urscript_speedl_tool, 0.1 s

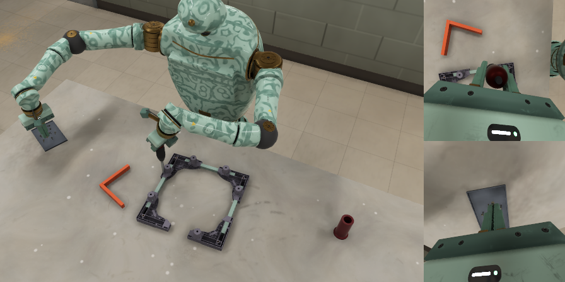R -666 1079 1006, 0 100 0, -74 0 -67, 2. L -186 959 842, -33 90 28, 65 0 76, 32. Base. Camera 1134, 0 74 67, 100 0 0

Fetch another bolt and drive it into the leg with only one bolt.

speedl(in_tool([0.000, 0.000, 0.000, 0.00, 0.00, 0.00]), a=5) # right
rq_move(255) # right
speedl(in_tool([0.000, 0.000, 0.000, 0.00, 0.00, 0.00]), a=5) # left
rq_move(205) # left
set_base([0.000, 0.000, 0.00])
